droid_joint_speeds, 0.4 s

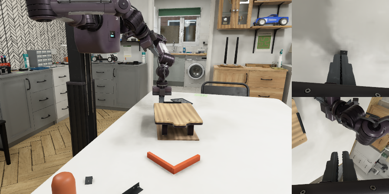R joints 102 90 -97 131 -46 22 131, 426 -175 356, 29 71 -64, -30 71 64, 7. L joints 68 11 -100 78 -71 -18 80, 428 0 28, 0 0 -100, 97 25 0, 1. Torso joints 780. Base. Camera 663 -1196 395, -26 93 -25, 96 27 1

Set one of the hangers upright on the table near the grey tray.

[0.00, 0.00, 0.00, -0.01, 0.00, 0.00, 0.00, 0.92, -0.01, -0.01, 0.00, -0.02, 0.01, 0.00, -0.01, 0.91, 0.000, 0.000, 0.000, 0.000]
